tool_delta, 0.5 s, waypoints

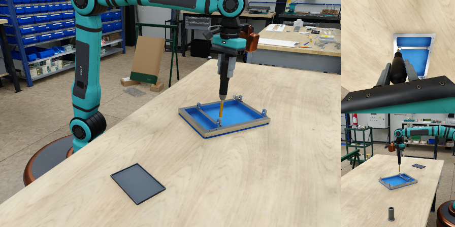R 194 277 890, -2 100 -1, -59 0 81, 35. Base. Camera 518, 0 44 90, 100 0 0

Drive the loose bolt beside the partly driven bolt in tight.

R494517493500500500465 B500500500
